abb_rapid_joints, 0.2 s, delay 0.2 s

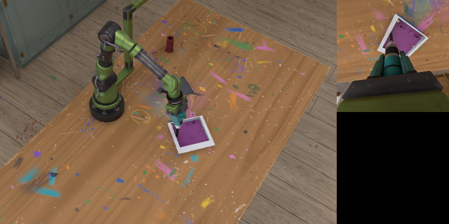R joints 3 4 11 119 -15 49 -5, 377 50 169, 26 2 -97, -4 100 1, 41. Camera 841 -889 1657, -29 51 -81, 83 56 6
MoveAbsJ [2.5,3.9,10.9,118.8,-15.0,49.4,-5.2], vmax, fine, tool0;
g_MoveTo 40.6;

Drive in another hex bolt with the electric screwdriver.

MoveAbsJ [2.4,4.0,10.9,118.7,-15.4,49.6,-5.0], vmax, fine, tool0;
g_MoveTo 31.2;
